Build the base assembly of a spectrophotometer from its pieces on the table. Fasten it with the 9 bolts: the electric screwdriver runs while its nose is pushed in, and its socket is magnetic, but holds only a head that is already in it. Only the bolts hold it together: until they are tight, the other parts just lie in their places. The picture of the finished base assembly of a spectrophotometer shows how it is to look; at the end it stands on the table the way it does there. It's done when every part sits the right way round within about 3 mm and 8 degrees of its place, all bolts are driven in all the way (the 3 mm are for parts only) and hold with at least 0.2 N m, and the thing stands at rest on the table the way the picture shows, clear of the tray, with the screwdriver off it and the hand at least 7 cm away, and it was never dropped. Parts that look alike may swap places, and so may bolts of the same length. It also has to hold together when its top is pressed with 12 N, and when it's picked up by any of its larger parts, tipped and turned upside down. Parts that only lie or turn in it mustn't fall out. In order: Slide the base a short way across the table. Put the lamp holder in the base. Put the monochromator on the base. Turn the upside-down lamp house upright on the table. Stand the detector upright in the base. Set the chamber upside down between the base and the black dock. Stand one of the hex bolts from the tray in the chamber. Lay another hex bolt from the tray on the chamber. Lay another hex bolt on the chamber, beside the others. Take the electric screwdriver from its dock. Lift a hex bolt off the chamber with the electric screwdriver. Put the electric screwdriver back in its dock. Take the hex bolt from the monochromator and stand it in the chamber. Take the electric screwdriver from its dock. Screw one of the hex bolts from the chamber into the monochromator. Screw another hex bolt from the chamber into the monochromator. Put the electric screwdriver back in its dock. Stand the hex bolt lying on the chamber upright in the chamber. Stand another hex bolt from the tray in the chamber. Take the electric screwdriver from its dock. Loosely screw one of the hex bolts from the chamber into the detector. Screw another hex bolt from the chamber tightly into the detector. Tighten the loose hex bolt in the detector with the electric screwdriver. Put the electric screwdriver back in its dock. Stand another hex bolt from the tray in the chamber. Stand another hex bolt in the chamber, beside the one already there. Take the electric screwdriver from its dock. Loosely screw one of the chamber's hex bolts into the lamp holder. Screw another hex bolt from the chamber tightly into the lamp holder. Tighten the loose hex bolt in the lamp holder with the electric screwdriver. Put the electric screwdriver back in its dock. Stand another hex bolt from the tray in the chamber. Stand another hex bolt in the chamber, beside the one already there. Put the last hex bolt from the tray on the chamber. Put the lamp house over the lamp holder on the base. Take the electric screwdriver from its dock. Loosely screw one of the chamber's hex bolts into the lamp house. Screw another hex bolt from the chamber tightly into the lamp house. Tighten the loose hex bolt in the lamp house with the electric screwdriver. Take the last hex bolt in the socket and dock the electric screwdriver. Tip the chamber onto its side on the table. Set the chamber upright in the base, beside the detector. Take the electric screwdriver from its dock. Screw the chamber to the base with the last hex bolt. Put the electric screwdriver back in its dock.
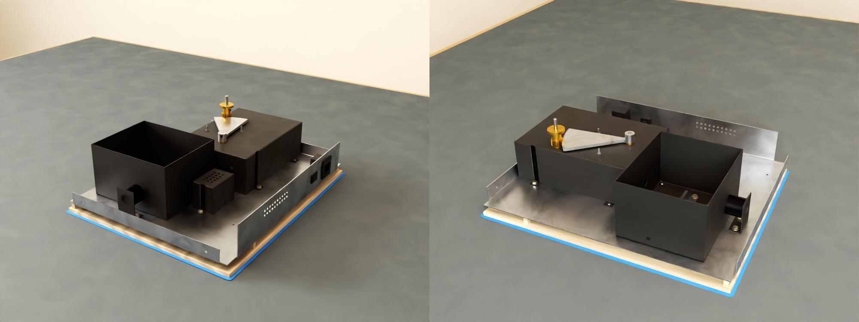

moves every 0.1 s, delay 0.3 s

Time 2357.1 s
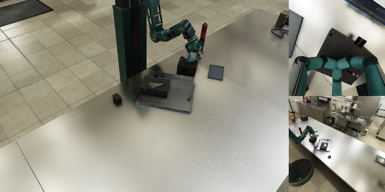C544 R575715551500600500405500532000t500491636i507504636m494503635e523692600

Ri496499497
Ri496499498
Ri496499498
Ri496499498
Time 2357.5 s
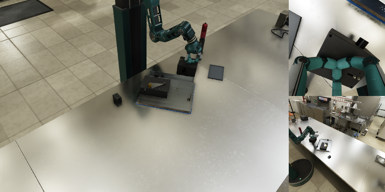C544 R575717551500600500405500532000t500491636i507504636m494503635e522693601

Ri496499498
Ri496499498
Ri496499498
Ri496499498
R500502500i496499498
Ri496499498
Ri496499498
Ri496499498
Ri496499498
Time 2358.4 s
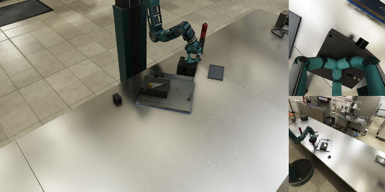C544 R575717551500600500405500532000t500491636i507504636m494503635e522693601

Ri496499498
Ri496499498
Ri496499498
Rt500501500i498500499m501499499
Rt500501500i499500500m501500500
Rt500499500i501500500m499500500
Rt500498500i502501500m498501500
Rt500497500i503501500m497502500
R500502500t500496500i503502500m497502500
Rt500494501i506503501m495503501
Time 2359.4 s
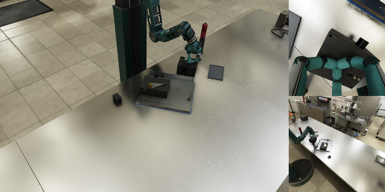C544 R575717551500600500405500532000t500491635i508504636m494504635e522693601

Rt500493502i507504502m495503502
Rt500493502m495503502
Rt500495502i505503502m495503502
Rt500496502i504502502
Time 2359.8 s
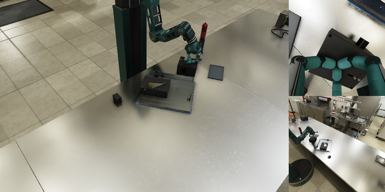C544 R575717551500600500405500532009t500486635i511506635m490506635e522693601

Rt500499502
Rt500502500i499499500m502499500
Rt500505498i494496497m506496497
R500500500t500508495i489494493m511494493
R500496500t500507496m510494493
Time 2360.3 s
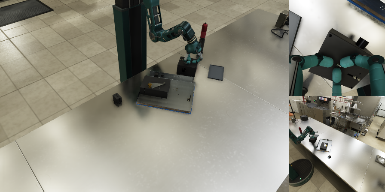C544 R575717551500600500405500532016t500483636i514508636m486508636e522693601

R500488500t500497503i504502503m495503503
R500480500
R500481500t500494505
R500490500t500498502
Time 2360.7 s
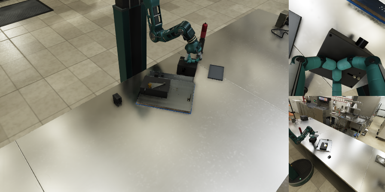C544 R575715551500600500405500532003t500489633i509505633m493504633e523692600

R500497500t500499500m499500501
Rt500501499
hold
hold
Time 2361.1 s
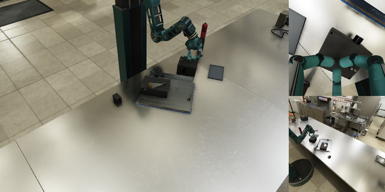C544 R575709552500600500405500532015t500484637i513508636m486508636e525692598

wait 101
R500499500497497501500
R501499500494491503500
R501498501490484505500
R501497501486479507500
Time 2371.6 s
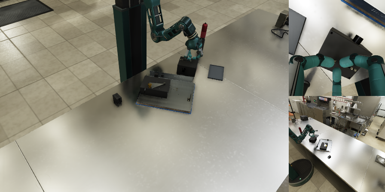C544 R575709551499600499405500531014t500485636i513508636m487508637e525692598

R501496502484475509500
R501496502483473510500
R500496501482472510500
R500496501482472509500
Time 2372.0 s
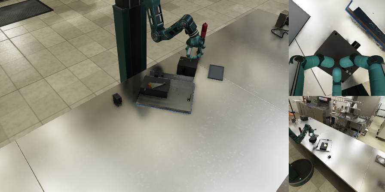C544 R575708551492597479400493502014t500485636i513508636m487508637e526692600

R500496501482472510500
R499496502483472510500
R499495502483471510500
R499495501483471511500
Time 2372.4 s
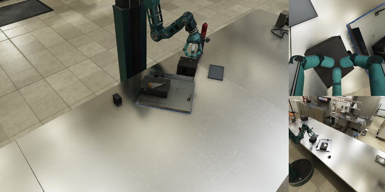C544 R575706551493586450410473466014t500485636i513508636m487508637e524693606

R499495501483472511500
R499495501483472511500
R499494500483471511500
R499494500484471511500
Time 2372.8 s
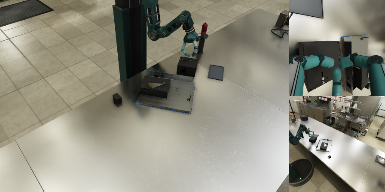C544 R575703551506571430436449442014t500485636i513508636m487508637e518695611

R498495501484472511500
R498495500484472511500t500499500m499500500
R499495500484471512500
R499495500484471513500
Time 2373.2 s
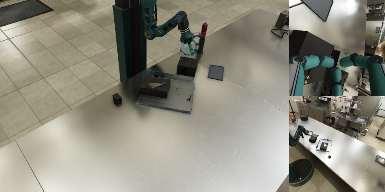C544 R575701551528556422473426438014t500485636i513508636m487508637e511695616

R499496500485471513500
R500497499485472513500
R500499499485472513500
R499500500486471514500
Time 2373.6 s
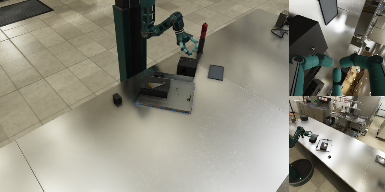C544 R575698551552546428513412454015t500484636i513508636m486508637e507695619

R499502500487471515500
R500503500487471516500
R500504499487472516500
R500505499488472516500
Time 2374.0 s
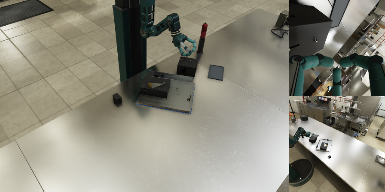C544 R575698552570545445545412485015t500484636i513508636m486508637e507695620

R500505499488472516500
R501505500489471517500
R501505500489471517500
R501506500490472518500
